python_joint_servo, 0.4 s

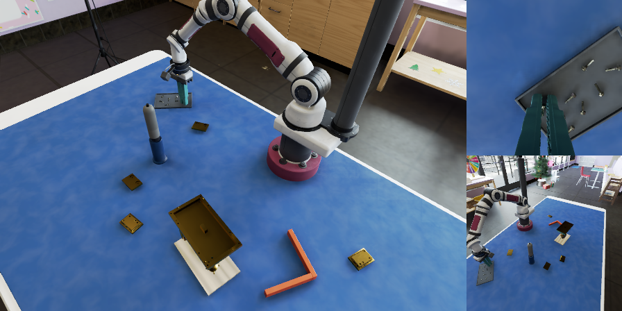R joints 84 56 77 -14 54 75, 48 -489 18, 1 -1 -100, 11 -99 1, 6. Camera 628 296 724, -51 -46 -73, -68 73 2
arm.servo_j([1.475, 0.982, 1.349, -0.250, 0.950, 1.306])
arm.gripper.move(0.006)

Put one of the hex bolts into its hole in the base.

arm.servo_j([1.421, 0.889, 1.392, -0.363, 1.066, 1.108])
arm.gripper.move(0.000)
